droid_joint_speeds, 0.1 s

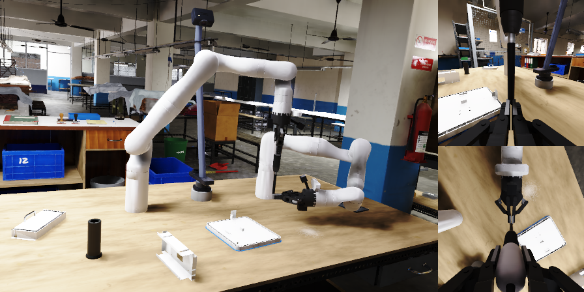R joints 53 38 -19 55 11 88 -8, 327 168 307, 0 1 -100, 87 -50 0, 34. L joints -51 91 -57 98 -1 72 123, 340 189 105, -50 -86 -6, -86 50 0, 2. Camera 1456 -725 551, -86 47 -18, 47 88 8

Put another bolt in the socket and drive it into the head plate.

[0.02, -0.01, 0.00, -0.13, 0.00, 0.13, 0.01, 1.00, 0.00, 0.00, 0.00, 0.00, 0.00, 0.00, 0.00, 1.00]
